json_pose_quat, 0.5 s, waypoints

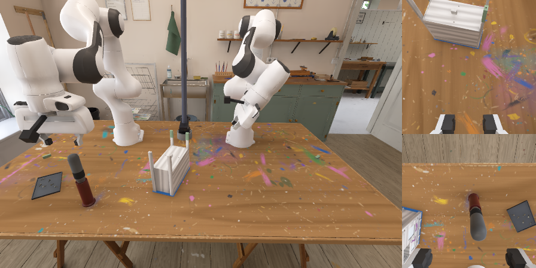R 607 -315 303, 0 0 -100, 0 -100 0, 80. L 380 252 269, -3 -54 -84, -100 5 0, 30. Camera 1107 108 591, -89 0 -45, -1 100 1
{"right": {"position": [0.607, -0.315, 0.303], "rotation": [0.001, -1.000, 0.000, 0.001], "gripper": 0.080}, "left": {"position": [0.380, 0.252, 0.269], "rotation": [0.203, 0.661, -0.695, 0.194], "gripper": 0.030}}

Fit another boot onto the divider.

{"right": {"position": [0.607, -0.316, 0.303]}, "left": {"position": [0.383, 0.455, 0.232], "rotation": [0.057, 0.792, -0.603, 0.074]}}
